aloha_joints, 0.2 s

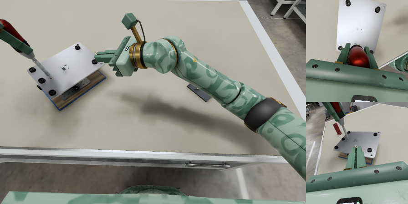R joints 65 11 -61 99 -132 44 -20, 526 169 156, 24 93 -28, 97 -25 1, 3. L joints 89 71 -56 105 132 -115 26, 522 370 197, 20 -20 -96, -70 -71 0, 36. Torso joints 199. Base. Camera 198 2 454, 51 1 -86, 3 -100 0
[1.559, 1.244, -0.973, 1.829, 2.306, -2.014, 0.459, 0.33, 1.134, 0.189, -1.059, 1.727, -2.295, 0.765, -0.345, 0.02, 0.199, 0.000, 0.000, 0.000]

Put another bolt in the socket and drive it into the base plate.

[1.562, 1.243, -0.974, 1.829, 2.310, -2.020, 0.463, 0.00, 1.133, 0.190, -1.059, 1.727, -2.295, 0.765, -0.345, 0.00, 0.199, 0.000, 0.000, 0.000]
